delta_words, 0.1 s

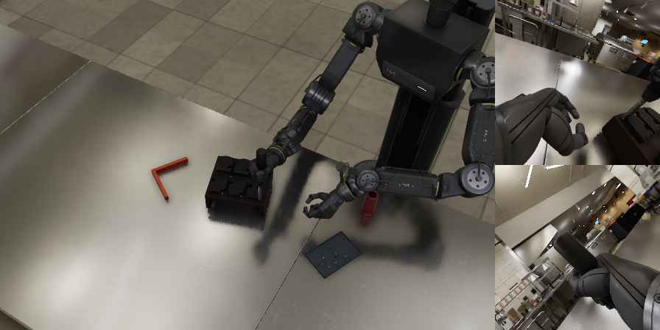R 40 1088 859, 9 -7 -99, -99 -14 -8, 0, tips 30 55 86, 16 30 60, 4 28 60, -7 25 56, -18 25 53. L 168 1222 874, -76 53 37, 33 -17 93, 3, tips 15 -28 91, 15 -51 92, 5 -37 62, -8 -34 55, -17 -32 50. Base. Camera 1326, 0 76 65, 100 0 0

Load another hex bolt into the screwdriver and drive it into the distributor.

R left 1 down 4 near 1 tipaway 0t498506496i501507486m500509488r499512486l498509484 L right 0 close 1t500500500i500500500m500500500l500500500 B500500500
